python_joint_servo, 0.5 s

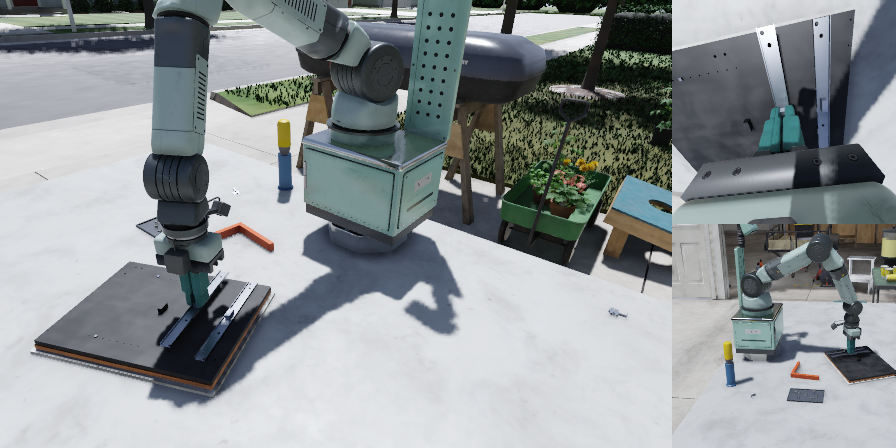R joints 17 55 19 107 -40 25 8, 458 -46 56, -1 0 -100, -42 91 0, 7. Camera 778 489 527, -70 -53 -48, -61 79 3
arm.servo_j([0.292, 0.958, 0.333, 1.872, -0.701, 0.432, 0.131])
arm.gripper.move(0.007)

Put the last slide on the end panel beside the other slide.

arm.servo_j([0.294, 0.977, 0.335, 1.867, -0.737, 0.423, 0.161])
arm.gripper.move(0.000)
